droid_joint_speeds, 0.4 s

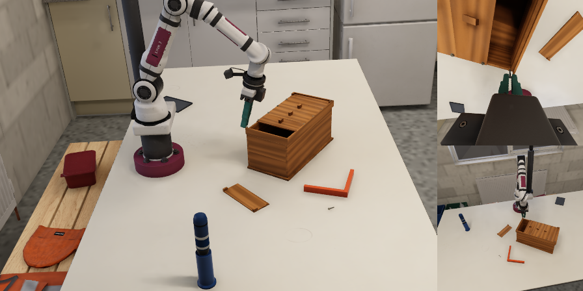R joints 9 20 111 -18 74 -10, 300 -34 166, -23 9 -97, -36 -93 0, 6. Camera 363 -1603 975, -8 87 -49, 100 5 -8

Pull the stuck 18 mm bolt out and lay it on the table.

[0.00, 0.01, -0.03, 0.00, 0.02, -0.01, 0.74]
